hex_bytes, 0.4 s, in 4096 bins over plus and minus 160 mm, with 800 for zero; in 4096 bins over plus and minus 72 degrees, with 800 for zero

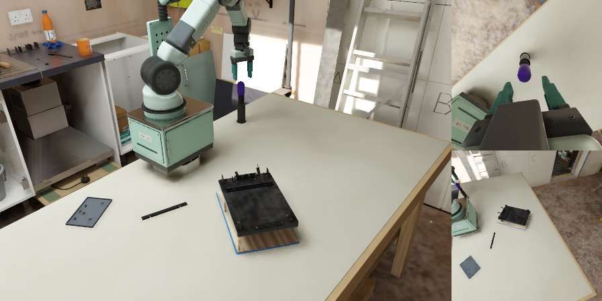R 56 606 1735, 0 100 0, 92 0 38, 62. Camera 838, -2 50 87, 100 3 0

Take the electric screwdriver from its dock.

8387CD8318007FD7EE56C
